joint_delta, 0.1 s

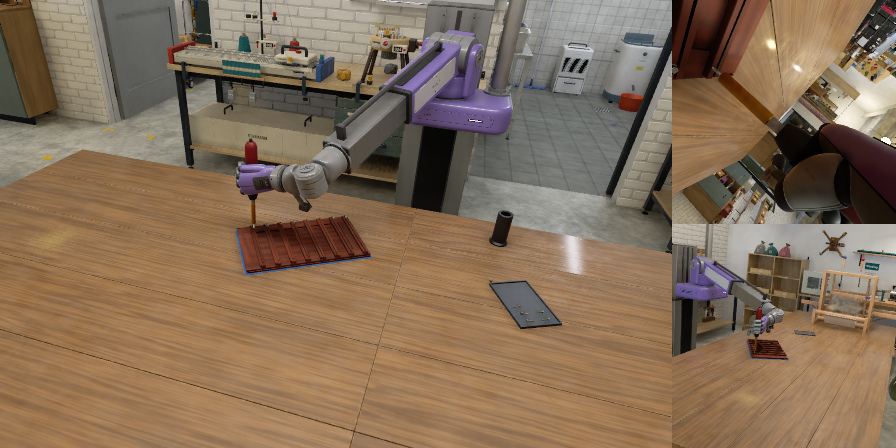R joints 20 75 255 -80 -81 8, 630 -453 144, -77 -63 -10, 63 -75 -20, 0, tips 36 64 103, 19 31 74, 5 29 74, -8 26 68, -20 28 66. Torso joints 655. Base. Camera 1623 38 663, -83 -20 -52, -27 96 5

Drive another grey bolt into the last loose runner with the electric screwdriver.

R500501500503501501500t498502499i501499496m500500500r500500498l502501485 B500500500
